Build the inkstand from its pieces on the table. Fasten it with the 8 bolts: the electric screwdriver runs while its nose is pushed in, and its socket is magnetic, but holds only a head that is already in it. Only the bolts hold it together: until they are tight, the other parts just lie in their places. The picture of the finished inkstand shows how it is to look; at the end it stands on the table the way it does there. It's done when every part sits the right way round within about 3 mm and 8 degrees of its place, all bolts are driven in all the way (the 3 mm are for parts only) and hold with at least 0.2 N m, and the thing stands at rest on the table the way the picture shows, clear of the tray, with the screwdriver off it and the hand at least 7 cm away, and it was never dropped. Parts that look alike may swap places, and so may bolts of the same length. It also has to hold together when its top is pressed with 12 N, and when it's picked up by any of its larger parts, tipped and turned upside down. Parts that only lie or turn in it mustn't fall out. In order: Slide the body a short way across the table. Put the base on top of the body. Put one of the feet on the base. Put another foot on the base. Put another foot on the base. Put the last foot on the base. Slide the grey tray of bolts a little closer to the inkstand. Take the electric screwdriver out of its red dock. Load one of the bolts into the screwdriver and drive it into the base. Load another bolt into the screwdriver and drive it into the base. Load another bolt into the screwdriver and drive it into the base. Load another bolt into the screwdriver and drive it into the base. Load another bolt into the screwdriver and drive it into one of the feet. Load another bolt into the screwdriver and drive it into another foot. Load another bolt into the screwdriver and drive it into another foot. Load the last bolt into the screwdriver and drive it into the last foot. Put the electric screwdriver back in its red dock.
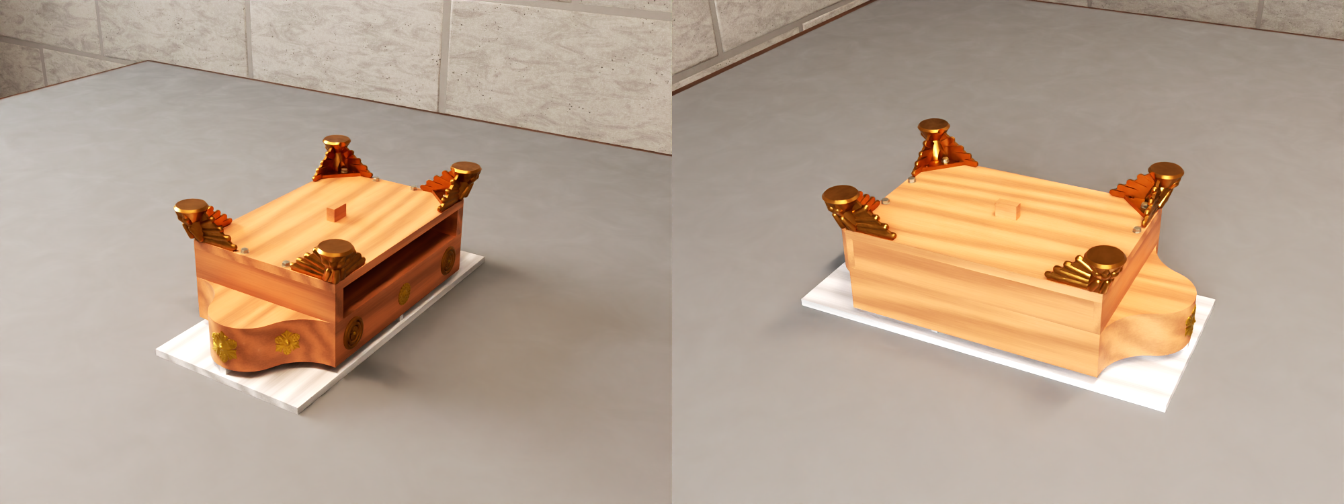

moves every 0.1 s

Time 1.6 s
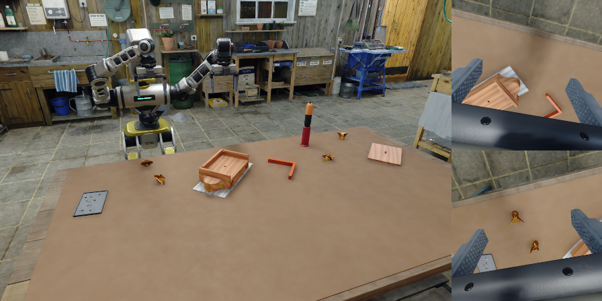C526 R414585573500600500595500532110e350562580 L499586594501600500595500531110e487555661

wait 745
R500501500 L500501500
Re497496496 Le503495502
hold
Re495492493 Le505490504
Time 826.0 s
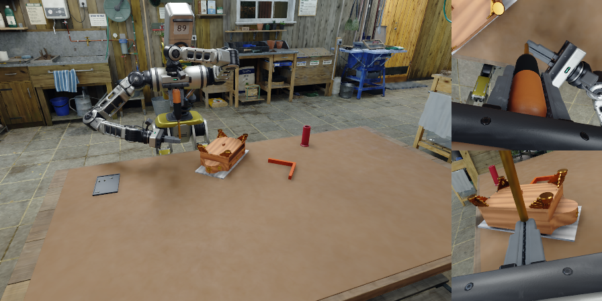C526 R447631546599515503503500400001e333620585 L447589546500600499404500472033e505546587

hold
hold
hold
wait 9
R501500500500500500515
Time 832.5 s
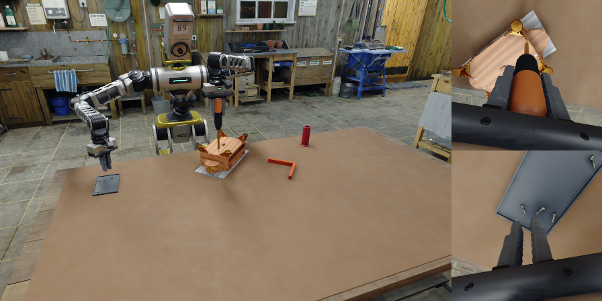C526 R372650512500600500449500414012e330595571 L492594528500600500404500472033e524554591

hold
hold
hold
hold
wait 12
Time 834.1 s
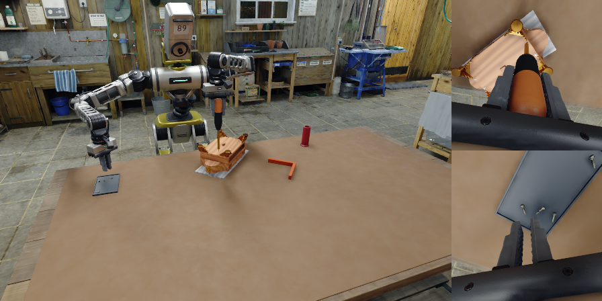C526 R372650512500600500449500414012e330595571 L492594528500600500404500472033e524554591

hold
hold
hold
hold
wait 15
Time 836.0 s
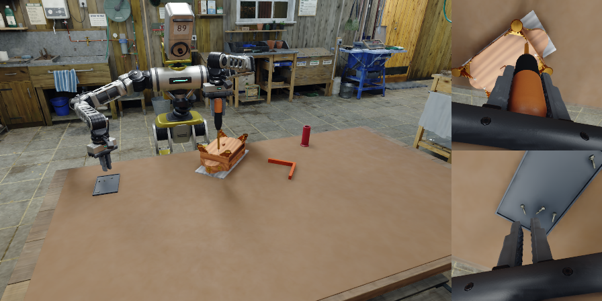C526 R372650512500600500449500414012e330595571 L492594528500600500404500472033e524554591

hold
hold
hold
hold
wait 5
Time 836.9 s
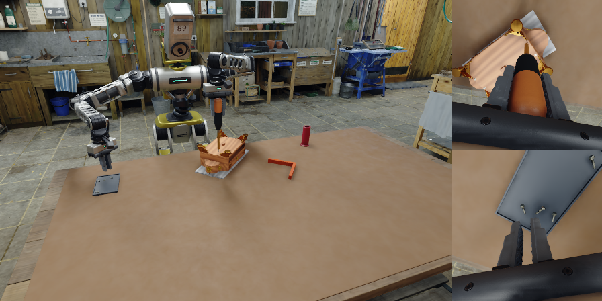C526 R372650512500600500449500414012e330595571 L492594528500600500404500472033e524554591

hold
hold
hold
hold
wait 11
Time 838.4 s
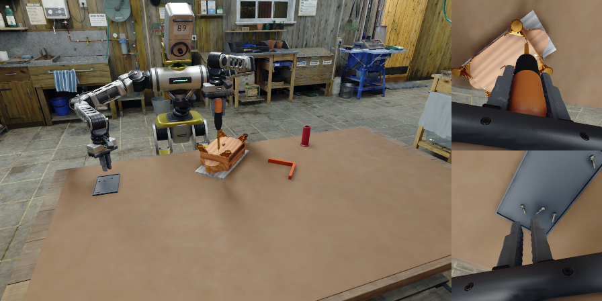C526 R372650512500600500449500414012e330595571 L492594528500600500404500472033e524554591

hold
hold
hold
hold
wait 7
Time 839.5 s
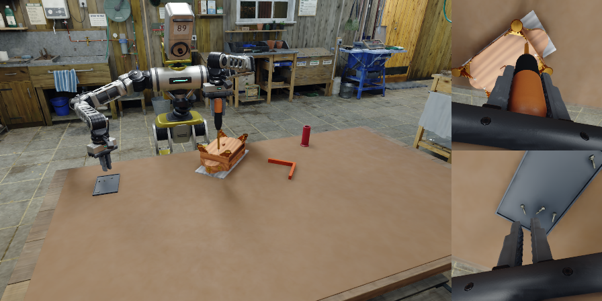C526 R372650512500600500449500414012e330595571 L492594528500600500404500472033e524554591

hold
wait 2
R500501500500500500503
R501505500 L499500500
R501510501500500500496 L499502500
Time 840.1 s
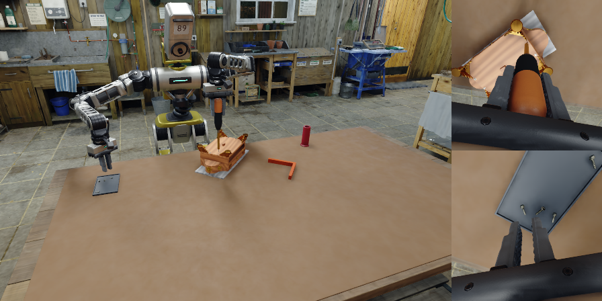C526 R372651512500600500449500414015e330596571 L492594528500600500404500471033e524554591

R501516502 L499505501
R501520502 L500506501
R500519501 L500506500
R499514500 L499504499
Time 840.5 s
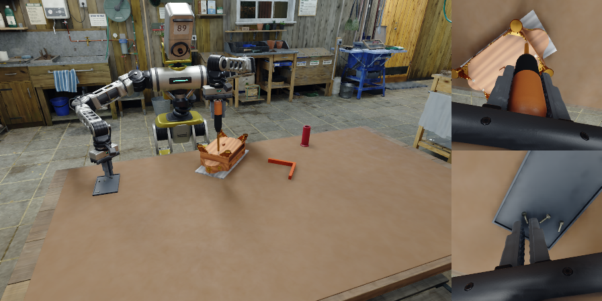C526 R372658513500600500449500414008e331598572 L492597528500600500404500472033e525555591

R500509501 L499503499
R500504501 L500502500
R500502500 L500502501
R500501500500500500492 L500501501
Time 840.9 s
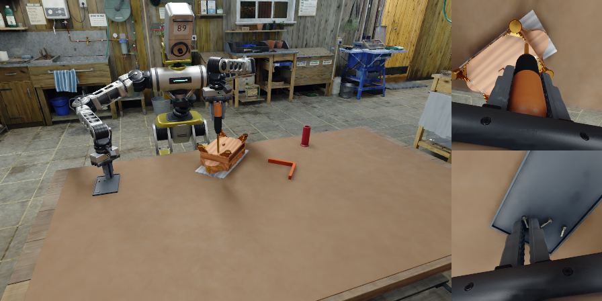C526 R372661513500600500449500414008e331599572 L492598528500600500404500472033e525556591

L499501500
L499501499
L500500499
L501499499
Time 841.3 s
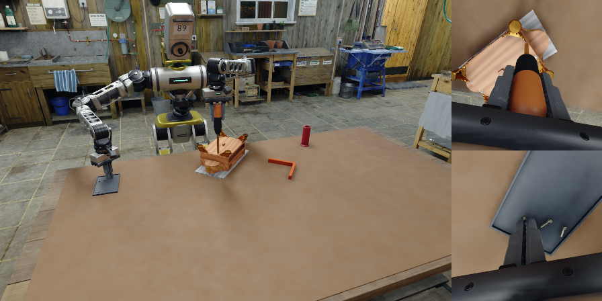C526 R372661513500600500449500414002e331599572 L492599528500600500404500472033e525556591

L501499500
L501499501
R499499500 L499499501
R499497500 L498499501
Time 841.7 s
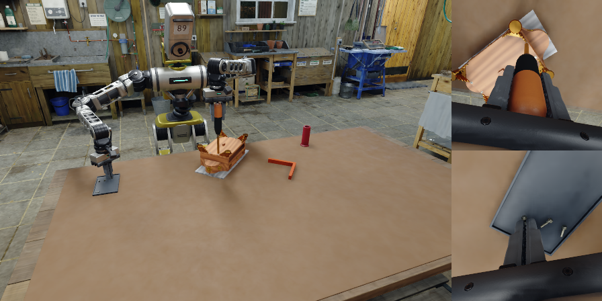C526 R372661513500600500449500414002e331599572 L492599528500600500404500471033e525556591

R499494500 L499499500
R500493500
R500494500
R500496501 L500499500
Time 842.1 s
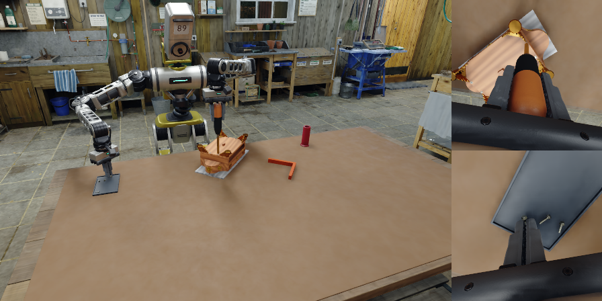C526 R372658513500600500449500414002e331598572 L492599528500600500404500472033e525556591

R500497501
hold
hold
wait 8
L500500500
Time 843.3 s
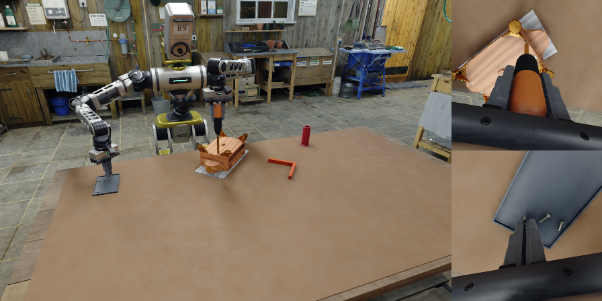C526 R372657513500600500449500414002e330598572 L492599528500600500404500472033e525556591

L500502500
L500505500
L500507500
L500507500
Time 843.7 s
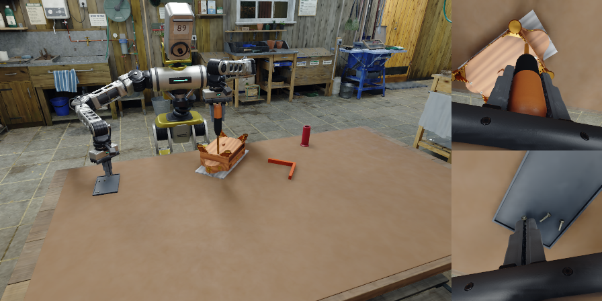C526 R372657513500600500449500414002e330598572 L492600528500600500404500471033e525557591

L500506500
L500506500
L500507499
hold
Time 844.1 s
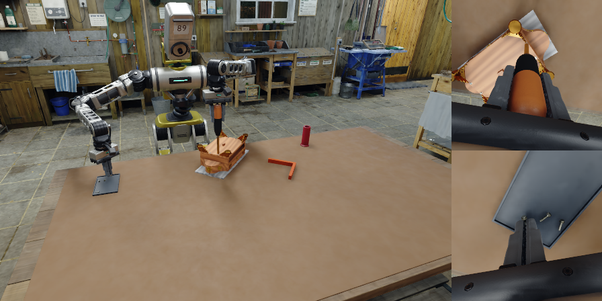C526 R372657514500600500449500414002e331598572 L492601528500600500404500471033e526557591

L500507500
L500507500
hold
hold
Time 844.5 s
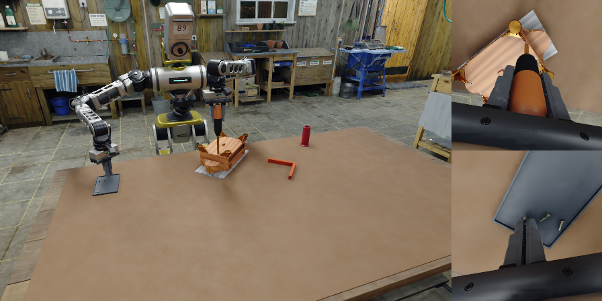C526 R372657514500600500449500414002e331598572 L492601528500600500404500471033e526557591

L500508499
hold
hold
hold
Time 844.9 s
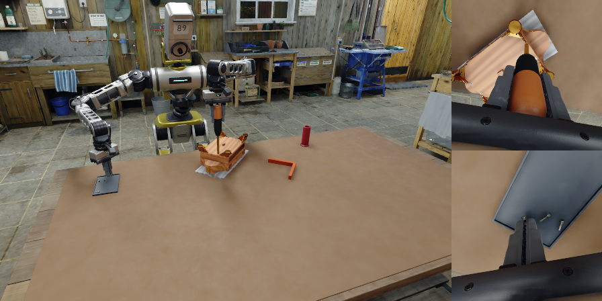C526 R372657514500600500449500414002e330598572 L492601528500600500404500471033e526557591

hold
hold
L500508500
hold
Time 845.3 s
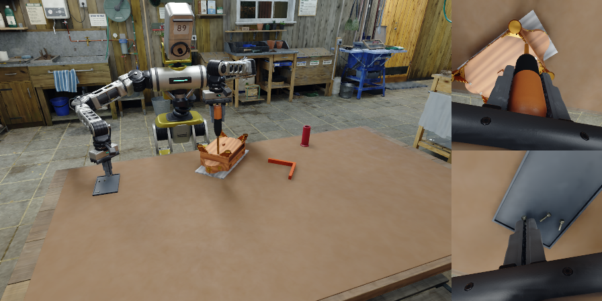C526 R372657514500600500449500414002e331598572 L492601528500600500404500471033e526557591

hold
hold
hold
hold
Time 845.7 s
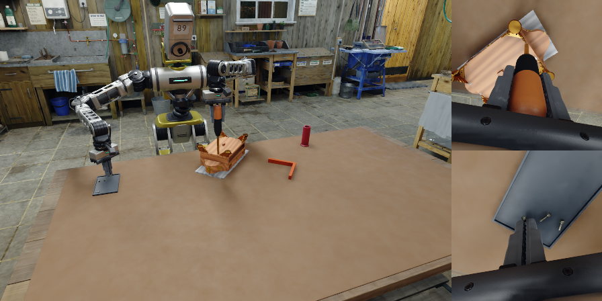C526 R372657514500600500449500414002e330598572 L492601528500600500404500471033e526557591

hold
L500508499
hold
hold
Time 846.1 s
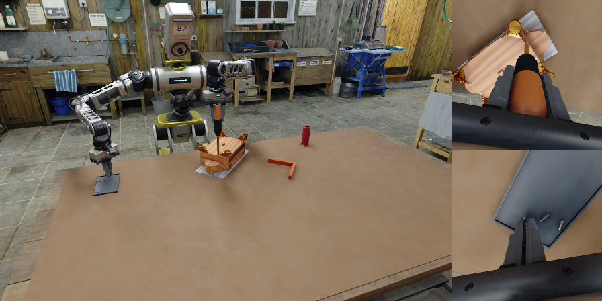C526 R372657514500600500449500414002e330598572 L492601528500600500404500471033e526557591

hold
hold
L500508500
hold
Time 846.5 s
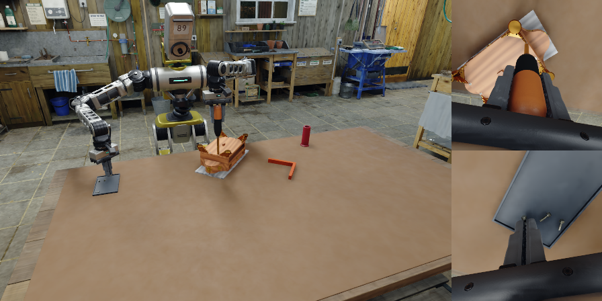C526 R372657514500600500449500414002e330598572 L492602528500600500404500471033e526558591

hold
hold
hold
hold
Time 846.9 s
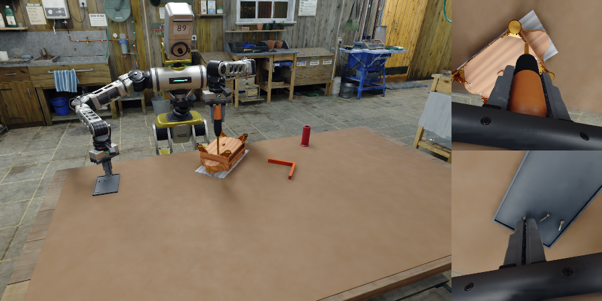C526 R372657514500600500449500414002e330598572 L492602528500600500404500471033e526558591

hold
hold
hold
hold
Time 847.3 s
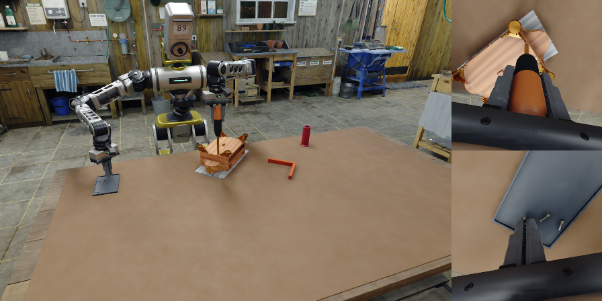C526 R372657514500600500449500414002e330598572 L492602528500600500404500471033e526558591

L500508499
hold
hold
hold
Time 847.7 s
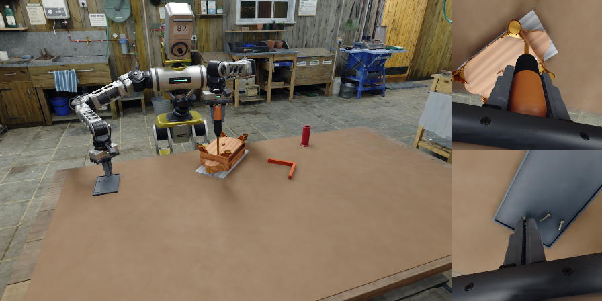C526 R372657514500600500449500414002e330598572 L492602528500600500404500471033e526558591

hold
hold
hold
L500507500
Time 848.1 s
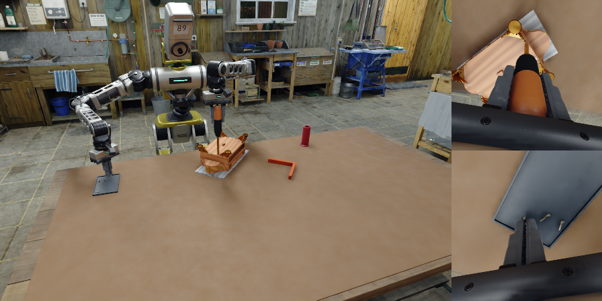C526 R372657514500600500449500414002e330598572 L492602528500600500404500471033e526558591

hold
hold
Le503522496
hold
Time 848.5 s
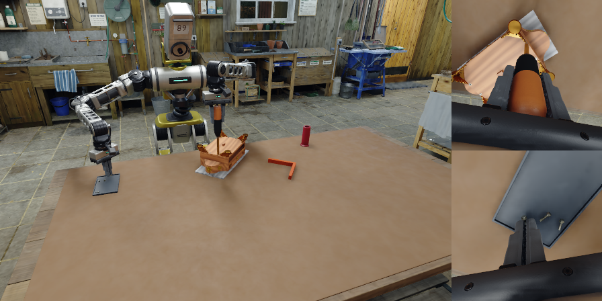C526 R372657514500600500449500414002e330598572 L491602528501600500404500472033e526561590

L501507499
hold
hold
hold
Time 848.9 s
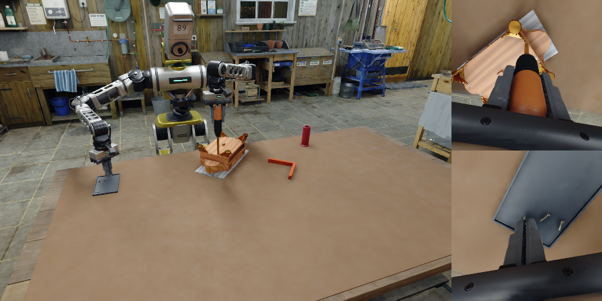C526 R372657514500600500449500414002e331598572 L492602528500600500404500471033e526562590

hold
hold
hold
hold
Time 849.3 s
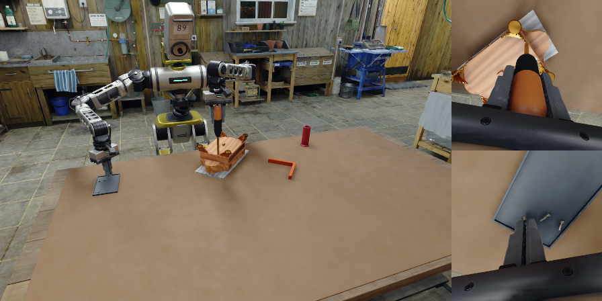C526 R372657514500600500449500414002e331598572 L492602528500600500404500471033e526562590

hold
hold
hold
hold
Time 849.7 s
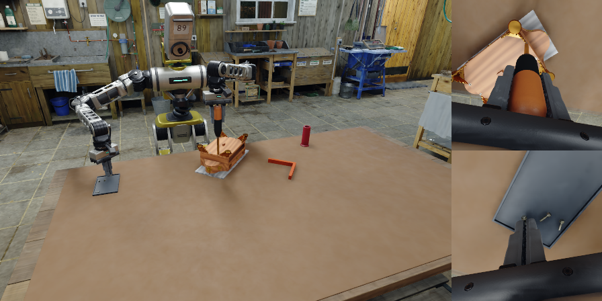C526 R372657514500600500449500414002e331598572 L492602528500600500404500471033e526562590

hold
hold
hold
hold
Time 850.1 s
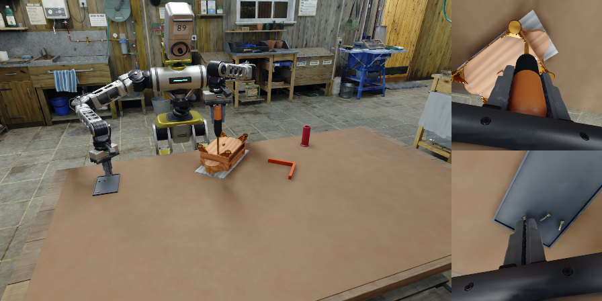C526 R372657514500600500449500414002e331598572 L492602528500600500404500471033e526562590

hold
hold
hold
hold
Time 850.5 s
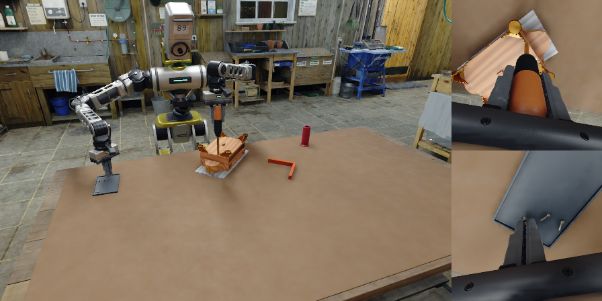C526 R372657514500600500449500414002e331598572 L492602528500600500404500471033e526562590

hold
hold
hold
hold
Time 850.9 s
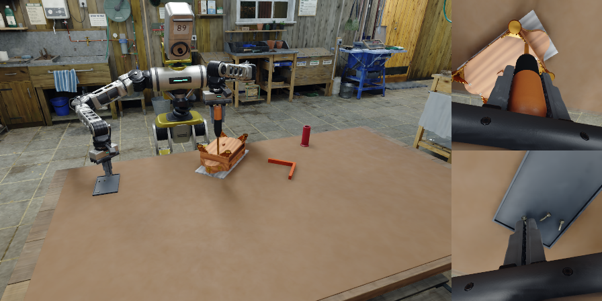C526 R372657514500600500449500414002e331598572 L492602528500600500404500471033e526562590

hold
hold
hold
hold
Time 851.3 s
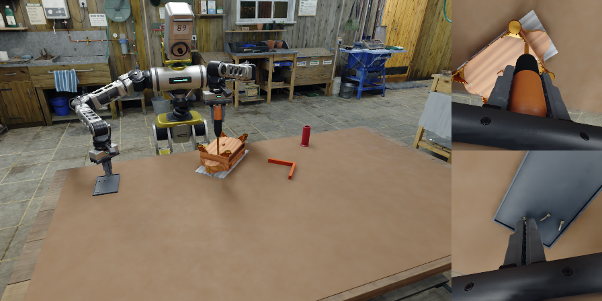C526 R372657514500600500449500414002e331598572 L492602528500600500404500471033e526562590

hold
hold
hold
hold
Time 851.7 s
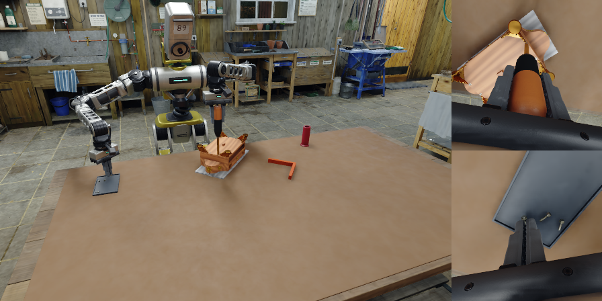C526 R372657514500600500449500414002e331598572 L492602528500600500404500471033e526562590

hold
hold
hold
hold
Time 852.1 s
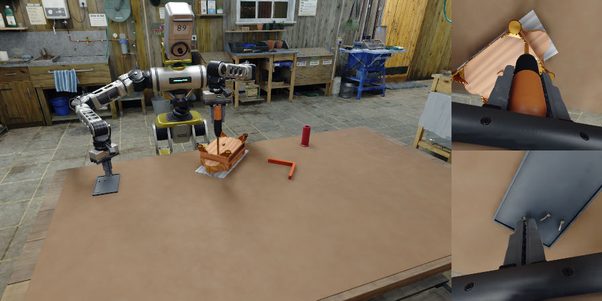C526 R372657514500600500449500414002e331598572 L492602528500600500404500471033e526562590

hold
hold
hold
hold
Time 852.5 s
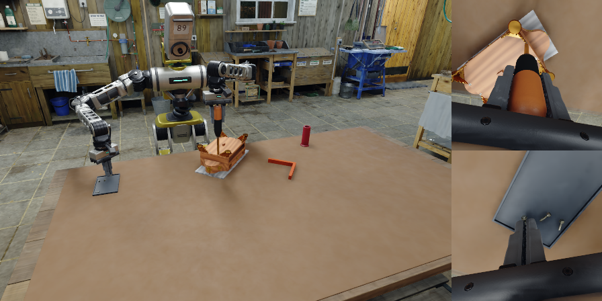C526 R372657514500600500449500414002e331598572 L492602528500600500404500471033e526562590

hold
hold
hold
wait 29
R501500499
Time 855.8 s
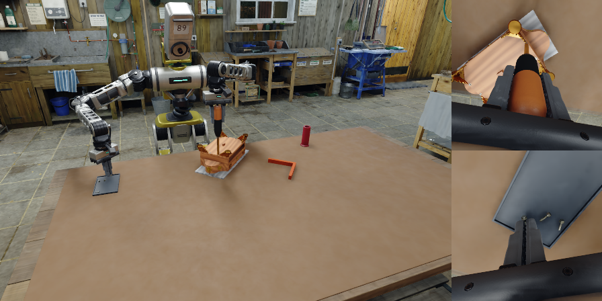C526 R372657514500600500449500414002e331598572 L492602528500600500404500471033e526562590

R501496500 L500505499
R502492501500500499500 L500501499
R505487501500499497500 L500494499
R511484503500497494500 L499486499
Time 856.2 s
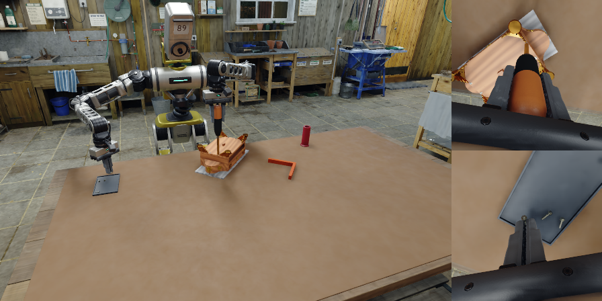C526 R374653514503600500450501413002e330597572 L492601528500600500404500471033e526562590

R521483508500496489500 L499475499
R529484514499494484500 L497466501
R539488519498492479500 L491467504e490476503
R545490522498490474500 L483472508e489475504
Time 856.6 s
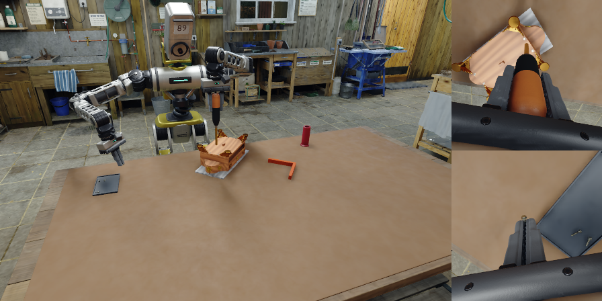C526 R385648519524597499459509409002e327595575 L490589529500600500404500472033e522555590

R548489523497489471500 L473482514e491478505
R550488523496490470500 L464492518
R552487523495491470500e493502511 L458498519
R552487523494491470500 L454501520
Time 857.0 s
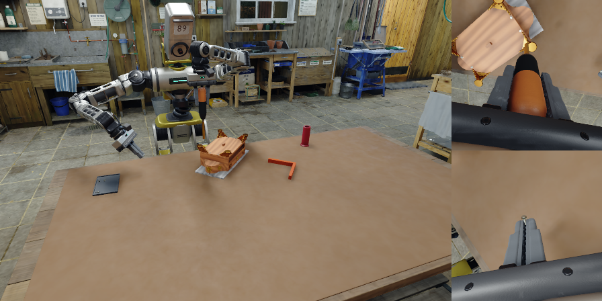C526 R410642530566575501481517403002e323596581 L473585537500600500404500471033e518548591

R550487523492492470500 L453500522
R549488524492493470500 L452500523
R548488524491494470500 L455499520
R546488522491495472500 L461499516
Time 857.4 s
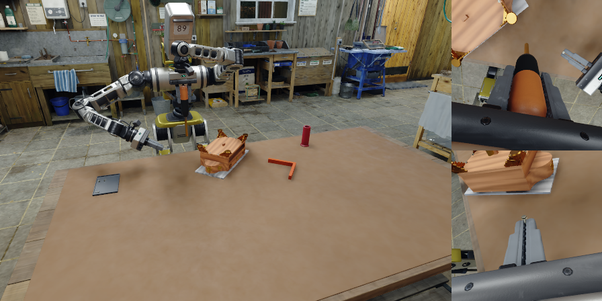C526 R431636540592540502498509400002e324604584 L453585545500600500404500471033e510546589

R542489520492496477500 L472499512
R537490517494498482500 L483499508
R529492513496499487500 L493499504
R521495508497499492500
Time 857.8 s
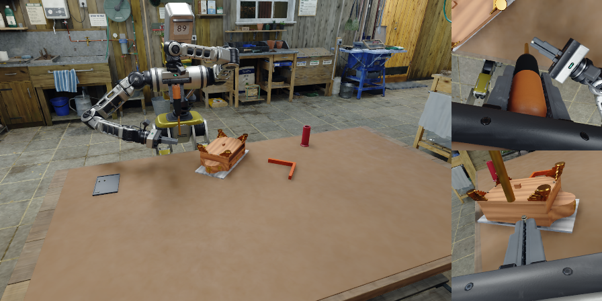C526 R444633546598518502502501400002e331618586 L447585548500600500404500471033e506545588

R513497503498499496500
R507499500
hold
R501500500
hold
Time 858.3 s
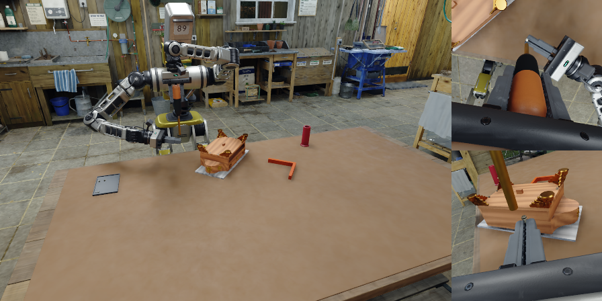C526 R448632547599515503503499400002e334621586 L447585548500600500404500472033e506545588

hold
hold
hold
hold
hold
L500499500
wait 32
L500499500
L500500499
L501501498
L501503498
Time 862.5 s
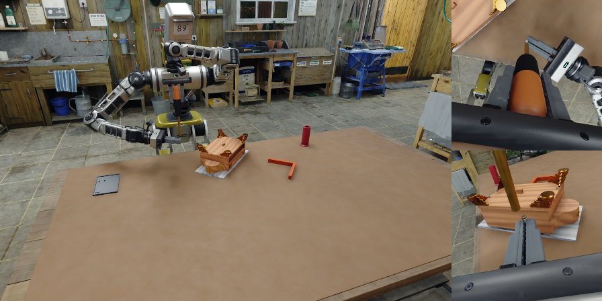C526 R448632547599515503503500400002e334621585 L447586548500600500404500472033e506546588

L501504497
L501504497
L501503497
L501505498
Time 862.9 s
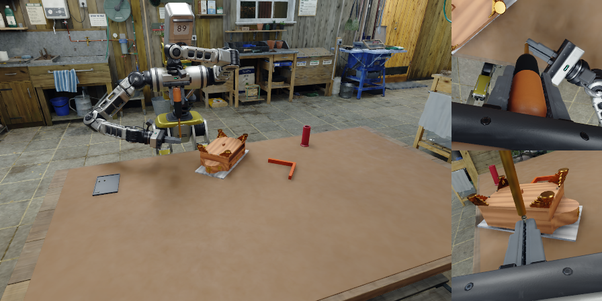C526 R448632547599515503503500400002e334621585 L448588547500600500404500472033e506547587

L501507499
L500506500
L500505500
R500497500 L499505501
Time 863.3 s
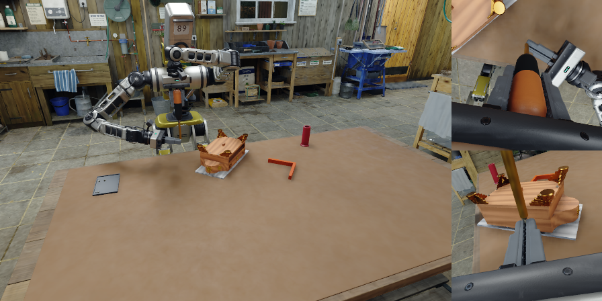C526 R448633547599516503503500400002e334621585 L448590546500600500404500472033e506548587

L499505501
R500496500 L499505501
hold
L500504500
